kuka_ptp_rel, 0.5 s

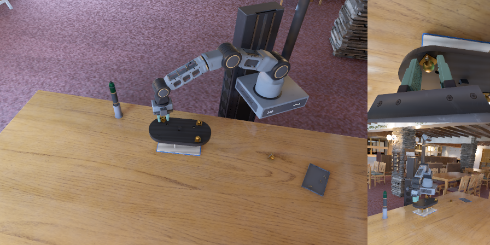R joints 90 61 52 0 67 98, 64 -615 123, 1 0 -100, 14 99 0, 32. Torso joints 480. Base. Camera 969 -854 1088, -63 25 -73, 35 94 1

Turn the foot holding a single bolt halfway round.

PTP_REL {A1 0.02, A2 0.09, A3 -0.10, A4 0.00, A5 0.03, A6 -0.02}
GRIP(29.8)
